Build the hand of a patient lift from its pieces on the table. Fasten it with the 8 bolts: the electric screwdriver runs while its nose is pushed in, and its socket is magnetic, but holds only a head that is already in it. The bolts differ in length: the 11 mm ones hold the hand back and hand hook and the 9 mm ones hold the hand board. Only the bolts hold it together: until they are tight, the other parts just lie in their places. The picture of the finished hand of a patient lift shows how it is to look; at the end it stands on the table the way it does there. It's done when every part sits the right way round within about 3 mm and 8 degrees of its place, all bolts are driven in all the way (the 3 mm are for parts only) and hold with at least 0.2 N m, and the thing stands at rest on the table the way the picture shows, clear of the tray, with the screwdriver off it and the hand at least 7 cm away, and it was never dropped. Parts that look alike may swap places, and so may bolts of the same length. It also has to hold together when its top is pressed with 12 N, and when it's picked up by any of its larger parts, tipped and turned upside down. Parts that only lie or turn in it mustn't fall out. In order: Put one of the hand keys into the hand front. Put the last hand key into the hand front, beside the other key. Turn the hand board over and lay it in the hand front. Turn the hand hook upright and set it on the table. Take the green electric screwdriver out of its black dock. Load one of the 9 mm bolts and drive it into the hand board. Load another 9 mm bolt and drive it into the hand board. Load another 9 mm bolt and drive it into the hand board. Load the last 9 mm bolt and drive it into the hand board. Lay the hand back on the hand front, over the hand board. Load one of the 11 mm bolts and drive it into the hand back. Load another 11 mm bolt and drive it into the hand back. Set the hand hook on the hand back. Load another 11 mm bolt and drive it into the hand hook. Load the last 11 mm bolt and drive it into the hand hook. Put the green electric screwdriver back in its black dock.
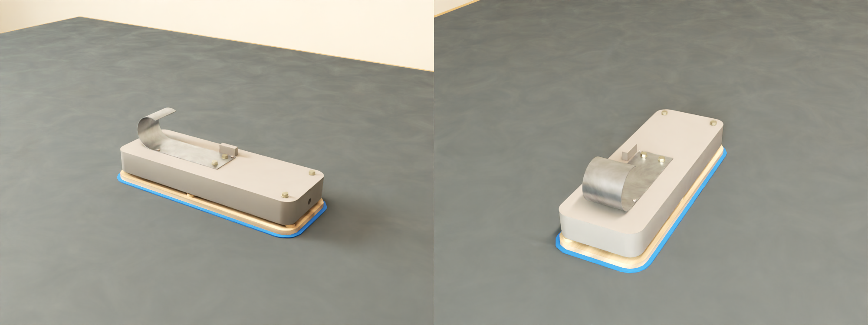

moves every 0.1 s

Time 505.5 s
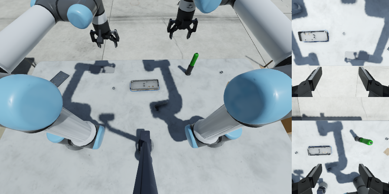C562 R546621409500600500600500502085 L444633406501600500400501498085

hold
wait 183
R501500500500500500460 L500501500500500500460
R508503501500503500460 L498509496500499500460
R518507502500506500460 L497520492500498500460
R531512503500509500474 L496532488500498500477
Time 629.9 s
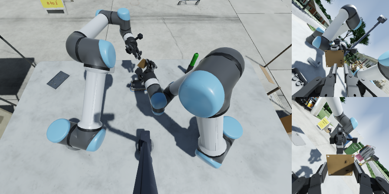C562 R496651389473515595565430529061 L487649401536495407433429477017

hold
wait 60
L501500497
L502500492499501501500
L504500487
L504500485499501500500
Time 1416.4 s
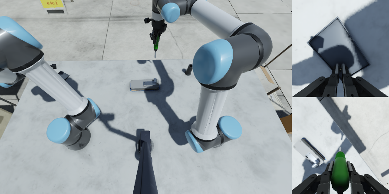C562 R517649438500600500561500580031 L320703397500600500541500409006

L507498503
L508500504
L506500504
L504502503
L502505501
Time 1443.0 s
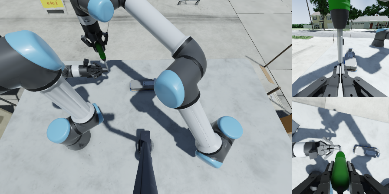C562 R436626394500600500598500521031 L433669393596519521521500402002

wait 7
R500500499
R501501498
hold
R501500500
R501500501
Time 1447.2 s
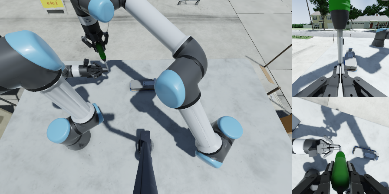C562 R436627394500600500597500524031 L433670393596519521521500402002

R500500501500532500500
R500500501500532499500
R500500500501532499500
R500500500501525500500
R500499500501499500500
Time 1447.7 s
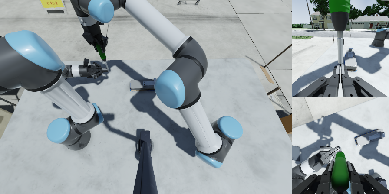C562 R436627394500600500596500471031 L433669393596519521521500402002

R499499500501473500500
R499499500501461500500
R500498501501463500500
R500497501501478500500
hold
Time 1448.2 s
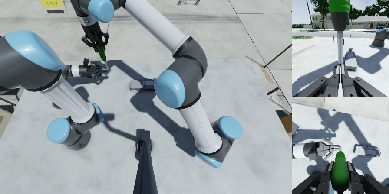C562 R436627394500600500598500520031 L433669393596519521522500402002

hold
R500497500
hold
hold
hold
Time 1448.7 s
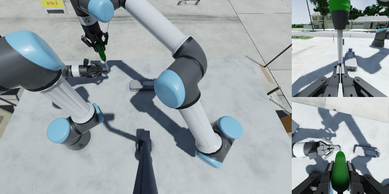C562 R436626394500600500598500521031 L433669393596519521522500402002

hold
hold
R500500500
hold
R501501500
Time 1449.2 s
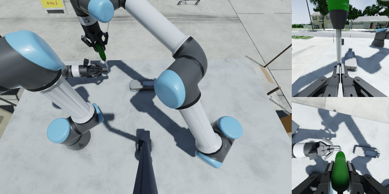C562 R436627394500600501598500521031 L433670393596519521521500402002

hold
hold
R500500500
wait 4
R499500499
R499500498
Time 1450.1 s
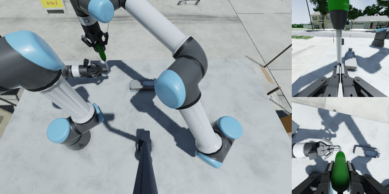C562 R436627394500600501598500521031 L433670393596519521521500402002

R499500498
R500500499
R501500500
R502500500
R502500501
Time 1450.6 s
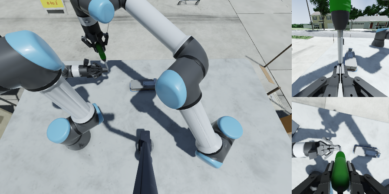C562 R436627393499600500598500521031 L433670393596519521521500402002

R501500502
R500500502
R499500501
hold
R499499500
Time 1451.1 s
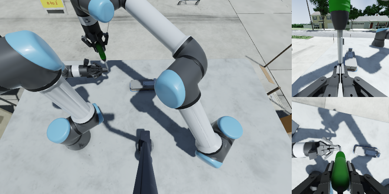C562 R436627394500600500598500521031 L433670393596519521522500402002

R499499499
hold
hold
R501500500
hold
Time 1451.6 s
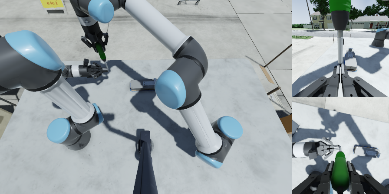C562 R436627393500600500598500521031 L433670393596519521521500402002

R501499500500500500500
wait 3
R500500500
hold
R500500500500494499500
R500501500500483499500
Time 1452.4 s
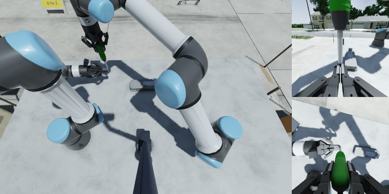C562 R436627394500600500597500525031 L433670393596519521521500402002

R500501500500475500500
R500500500500472500500
R500500500500473500500
R500500500500474500500
R500500500500488500500
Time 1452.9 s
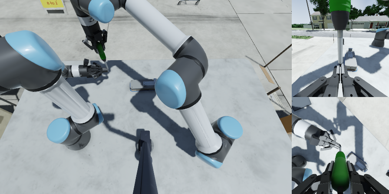C562 R436627393500600500572500569031 L433670393596519521521500402002

R500501500500511500500
R500501500500527500500
R500501500500532500500
R501501500500532500500
R501499500500532500500
